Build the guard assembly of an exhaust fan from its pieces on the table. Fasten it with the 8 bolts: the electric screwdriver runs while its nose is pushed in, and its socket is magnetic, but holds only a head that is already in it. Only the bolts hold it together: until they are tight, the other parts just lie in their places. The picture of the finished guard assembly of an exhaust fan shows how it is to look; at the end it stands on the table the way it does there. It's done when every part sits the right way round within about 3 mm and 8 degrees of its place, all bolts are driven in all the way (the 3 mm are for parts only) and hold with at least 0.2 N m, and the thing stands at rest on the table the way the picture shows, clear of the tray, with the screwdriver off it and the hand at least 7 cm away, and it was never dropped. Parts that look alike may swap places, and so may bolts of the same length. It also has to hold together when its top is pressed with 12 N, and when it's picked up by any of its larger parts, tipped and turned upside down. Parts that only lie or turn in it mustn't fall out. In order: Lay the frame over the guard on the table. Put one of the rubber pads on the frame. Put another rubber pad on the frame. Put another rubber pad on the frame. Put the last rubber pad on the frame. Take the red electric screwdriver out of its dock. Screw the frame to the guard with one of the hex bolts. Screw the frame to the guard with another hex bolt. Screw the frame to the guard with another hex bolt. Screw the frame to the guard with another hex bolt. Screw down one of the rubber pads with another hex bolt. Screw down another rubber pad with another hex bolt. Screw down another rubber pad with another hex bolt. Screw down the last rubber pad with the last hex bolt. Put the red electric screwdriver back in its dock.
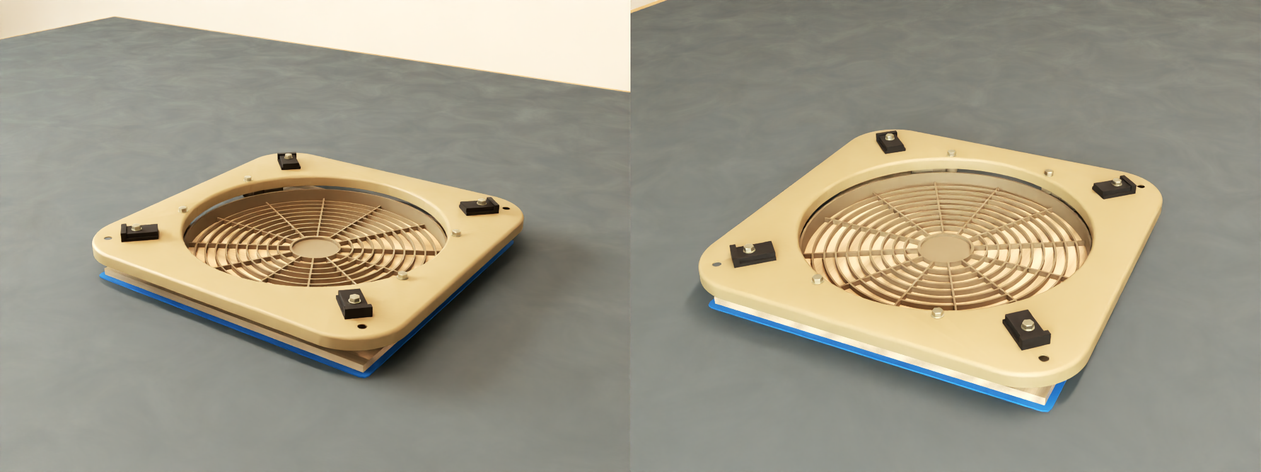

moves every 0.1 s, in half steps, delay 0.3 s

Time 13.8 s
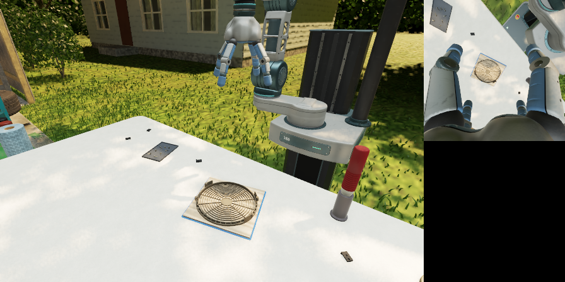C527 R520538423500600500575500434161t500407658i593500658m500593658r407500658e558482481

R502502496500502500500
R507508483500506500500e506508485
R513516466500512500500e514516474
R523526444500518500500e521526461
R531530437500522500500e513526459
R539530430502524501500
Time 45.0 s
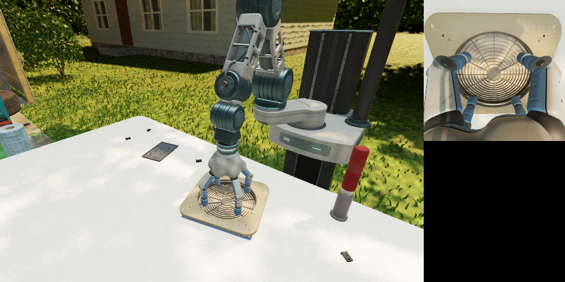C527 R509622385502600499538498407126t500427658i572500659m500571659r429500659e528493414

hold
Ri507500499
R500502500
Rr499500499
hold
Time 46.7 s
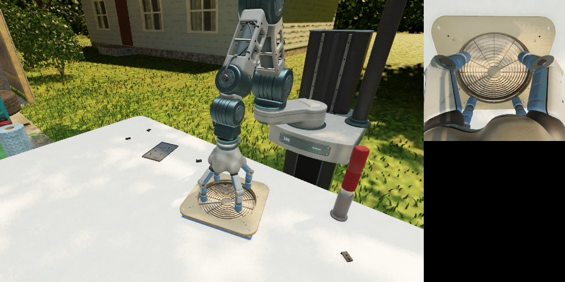C527 R509617385502600499537498407132t500425658i575500658m500575658r425500657e530491417

hold
hold
R498500499
hold
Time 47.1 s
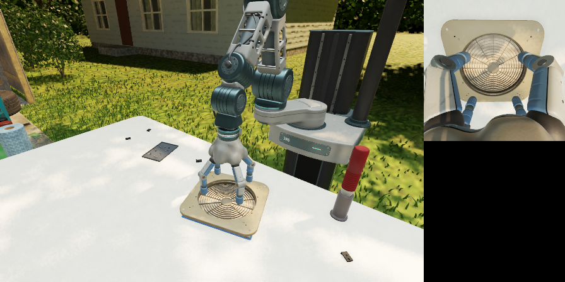C527 R509611385502600499538498407132t500425658i575500658m500575658r425500657e534488421

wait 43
Ri501500499m500501500r498500500
Rt500496500i510500499m500504500r492500499
Rt500493501i525500495m500510501r477500496
Rt500486501i539500487m500511501r463500488
Rt500486500i536500484m500513500r463500485
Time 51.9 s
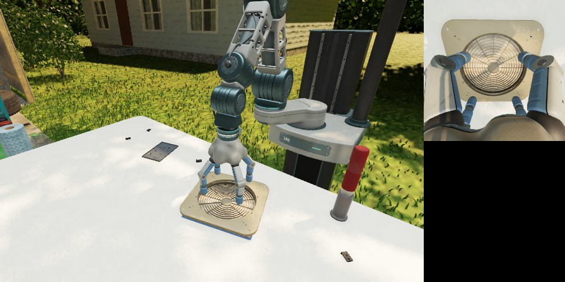C527 R509611385502600499537498407132t500424658i576500658m500575658r424500657e534488421

Ri525500486r470500483
Rm500507499r483500489
hold
Ri504500497
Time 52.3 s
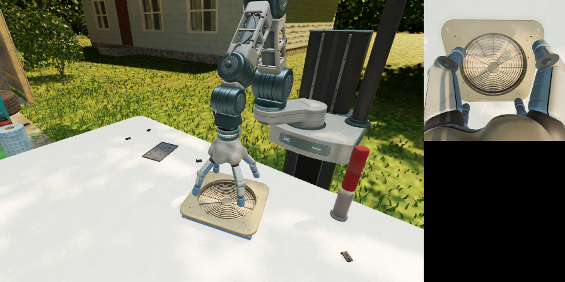C527 R509611385502600499537498407157t500411658i609500649m500587659r393500649e534488421

Ri504500497
Rt500503500m500496500
R495500513500512500500t500512500m500488500
R489500533500526500500
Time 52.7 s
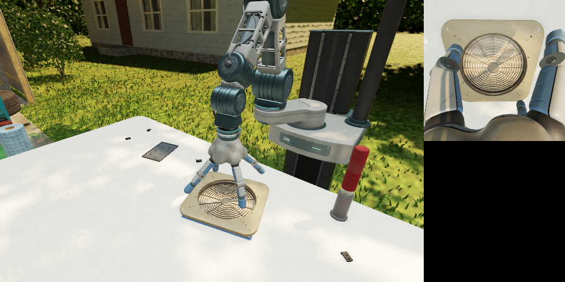C527 R509611385502600499538498407161t500407658i623500639m500594658r376500638e534488421

R481500553500540500500t500511499m500489499
R479502566503550499500t500510499m500489499
R476504571503556499500t500511500m500489500
R475506573503560499500t500512500m500488500
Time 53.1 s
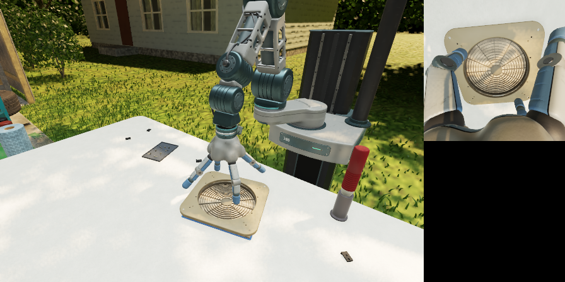C527 R507611391501600498522498402144t500419658i624500638m500582658r376500638e533487425

R474508575500560500500t500513500m500487500
R475508573500560500500t500512500m500488500
R472506574502560501500t500512500m500488500
R469504576503560499500t500512500m500488500
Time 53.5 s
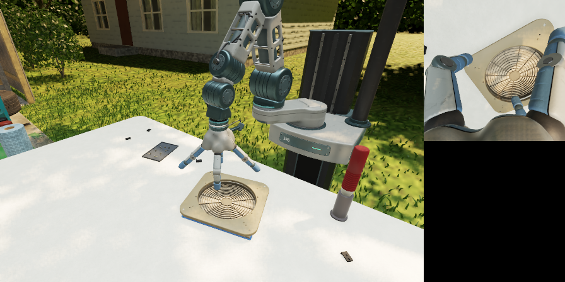C527 R502612406501600499479499402117t500433657i624500638m500569657r376500638e531487432

R470502574503560499500t500512500m500488500
R472502574502560501500t500512500m500488500
R474504570502560501500t500512500m500488500
R473504572500560500500t500512500m500488500
